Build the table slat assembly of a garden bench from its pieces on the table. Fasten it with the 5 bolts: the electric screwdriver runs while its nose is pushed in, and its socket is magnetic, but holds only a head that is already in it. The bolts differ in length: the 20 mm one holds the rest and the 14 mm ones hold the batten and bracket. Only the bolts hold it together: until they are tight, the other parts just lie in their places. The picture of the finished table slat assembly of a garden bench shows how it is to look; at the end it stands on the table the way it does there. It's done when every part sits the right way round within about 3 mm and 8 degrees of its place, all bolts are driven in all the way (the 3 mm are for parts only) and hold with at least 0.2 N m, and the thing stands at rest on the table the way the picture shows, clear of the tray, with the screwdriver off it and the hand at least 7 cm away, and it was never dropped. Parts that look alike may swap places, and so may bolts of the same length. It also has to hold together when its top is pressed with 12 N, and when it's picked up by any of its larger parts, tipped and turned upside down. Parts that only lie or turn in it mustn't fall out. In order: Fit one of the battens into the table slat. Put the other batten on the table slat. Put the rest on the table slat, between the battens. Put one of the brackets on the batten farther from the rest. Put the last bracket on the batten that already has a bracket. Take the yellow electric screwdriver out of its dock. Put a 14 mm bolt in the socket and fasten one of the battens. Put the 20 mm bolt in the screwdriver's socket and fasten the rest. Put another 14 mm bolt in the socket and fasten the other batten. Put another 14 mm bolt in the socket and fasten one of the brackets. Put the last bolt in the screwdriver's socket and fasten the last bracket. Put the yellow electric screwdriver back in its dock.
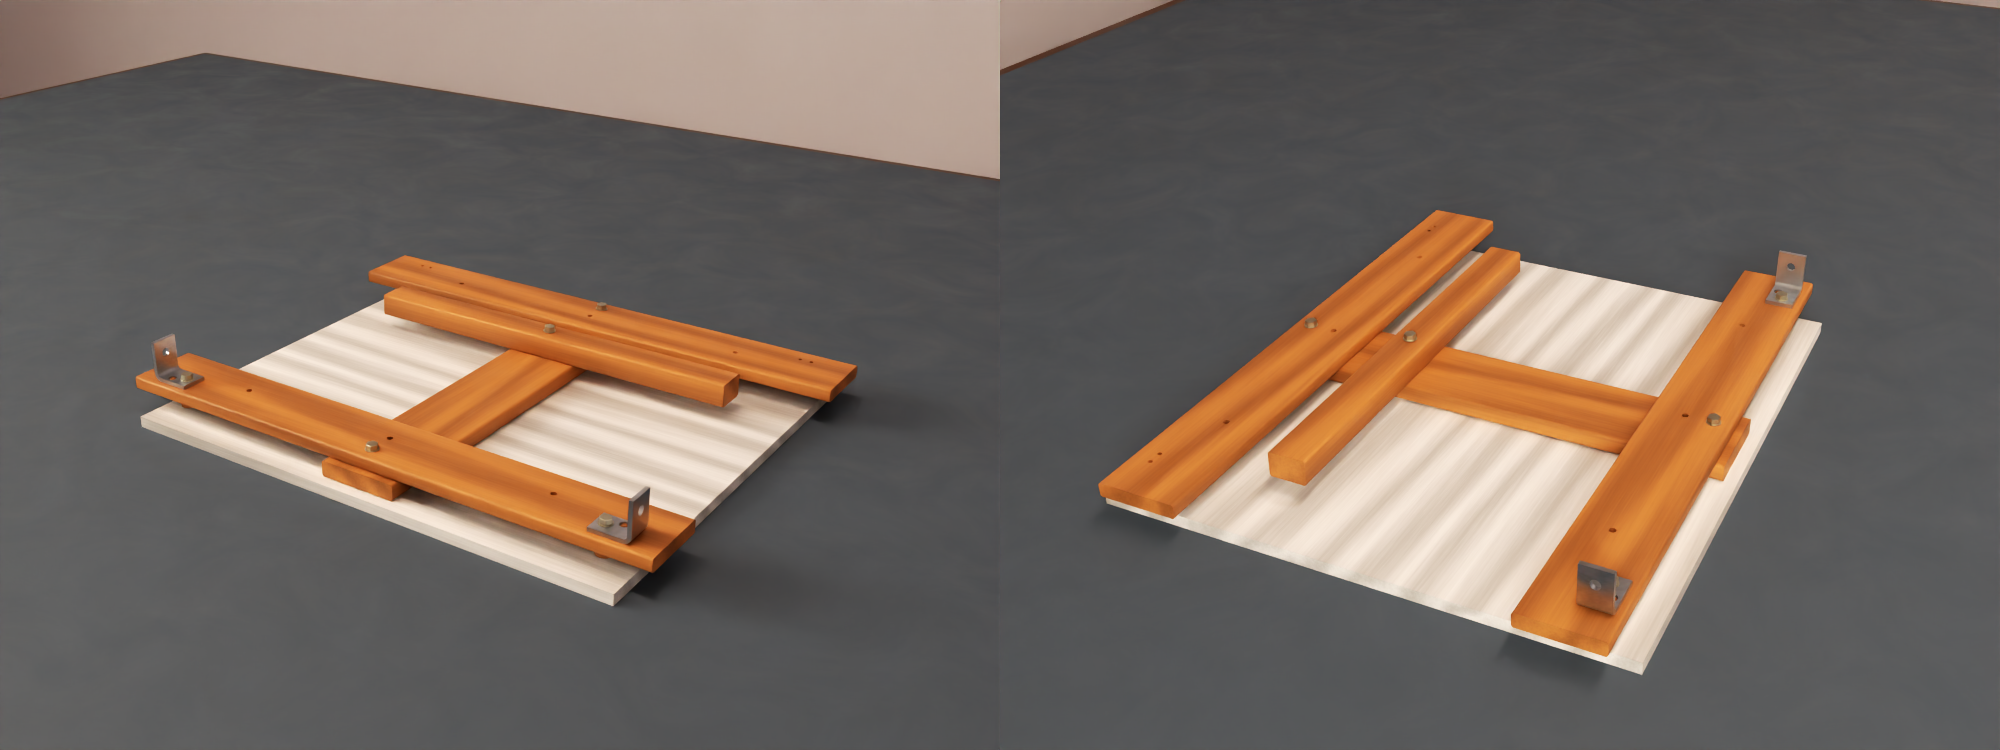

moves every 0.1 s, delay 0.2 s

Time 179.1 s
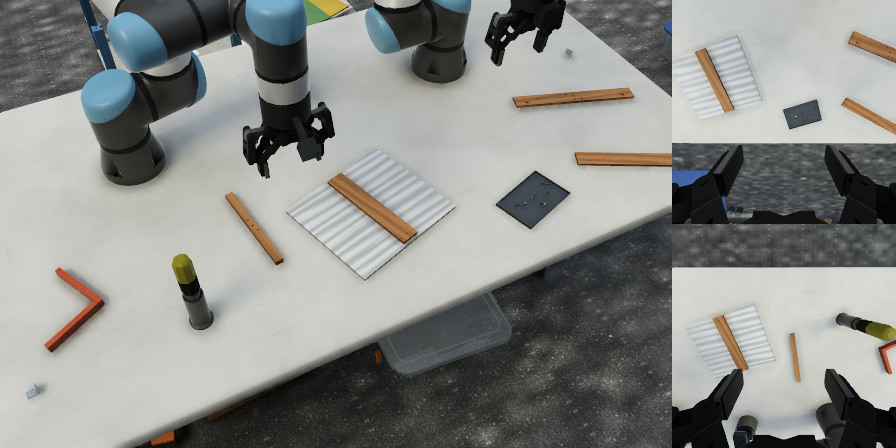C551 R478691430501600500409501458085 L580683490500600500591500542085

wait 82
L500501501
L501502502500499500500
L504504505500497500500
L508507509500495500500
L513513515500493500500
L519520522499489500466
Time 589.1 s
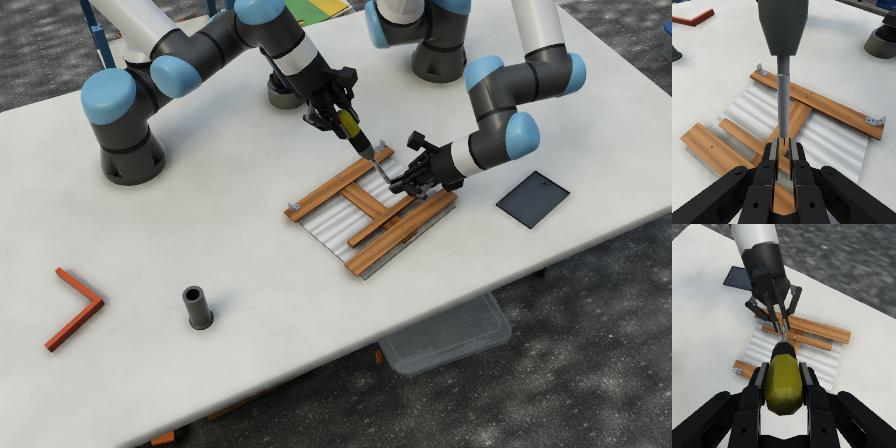C551 R502712477553583485453514413034 L527748470428567519526500596011

L506497498
L507496496
R498499500500500501500 L500494489500502499500
R495500499501500502500 L491492482499505498500
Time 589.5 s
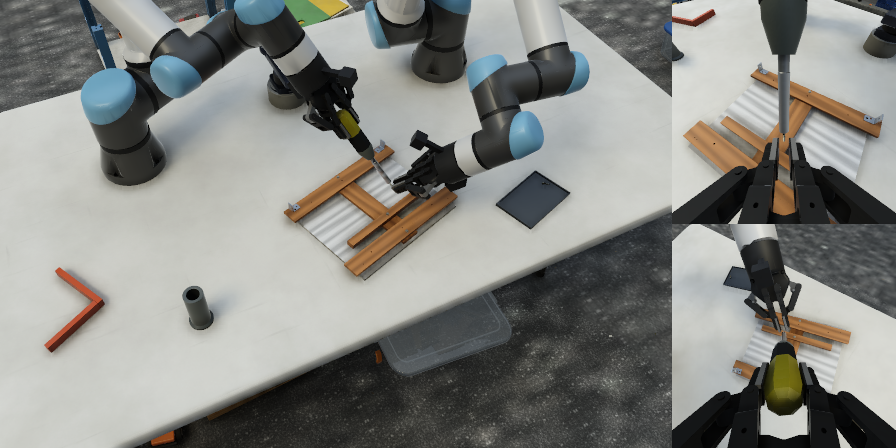C551 R502712477553583485453514413034 L530746469428567519526500596011

R490500498502500505500 L479494478498508496500
R485501497502500508500 L469497478498509495500
R479501496503500512500 L462504486498510495500
R473502496504500515500 L460512496497511495500
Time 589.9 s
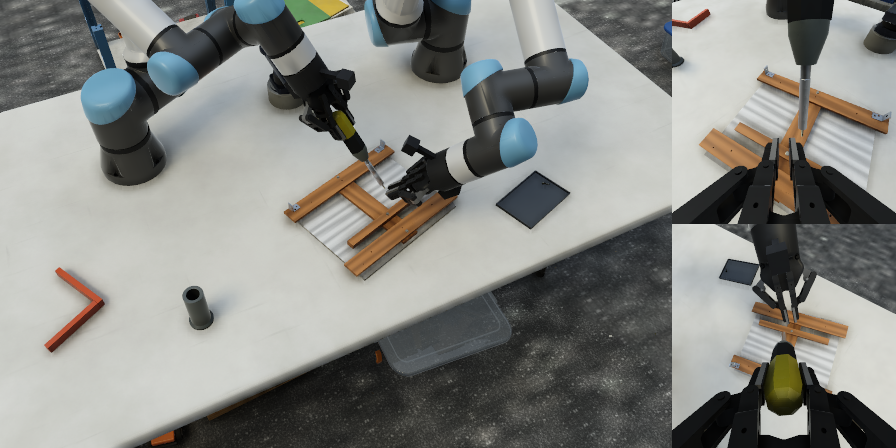C551 R498713476547587487452512413034 L521744460434571525536501593011

R470502495504500517500 L462520508497510495500
R470503494504500517500 L467525518498509495500
R471505494505500517500 L473527523498507496500
R471505494505500516500 L476527525498506497500
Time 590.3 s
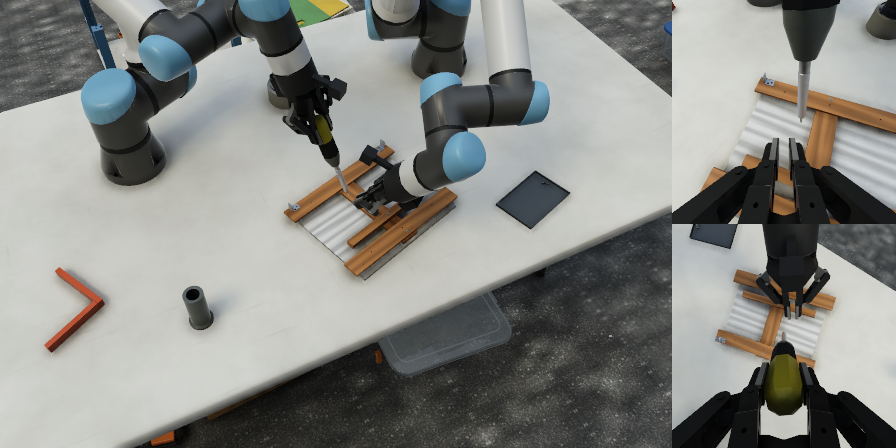C551 R486714474525597493450506413034 L505752463444577532550500586011

R475507496503500514500 L482524521498505497500
R479508497502500512500 L487520516498504498500
R488508498502500508500 L494515510
R495507499 L497511506
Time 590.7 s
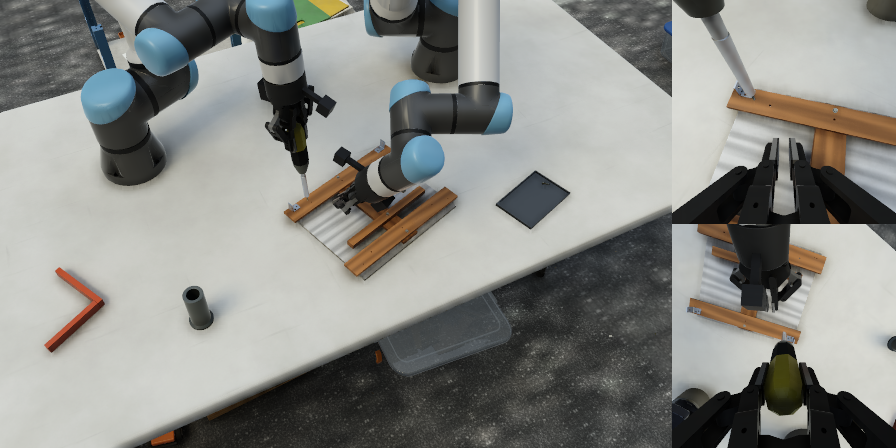C551 R475718472504600498449501414034 L497762472450580535557500582011

R499505500 L499507502
R500503500 L500503501
hold
L500500500
